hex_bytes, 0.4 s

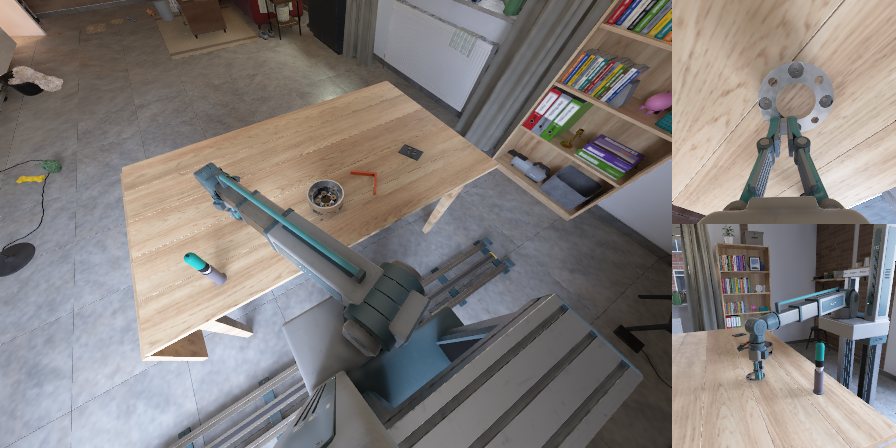R -427 791 531, 0 100 0, 96 0 -26, 7. Base. Camera 844, 0 85 52, 100 0 0

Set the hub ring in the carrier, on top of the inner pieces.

977B086388067FE4FDFFF800800800
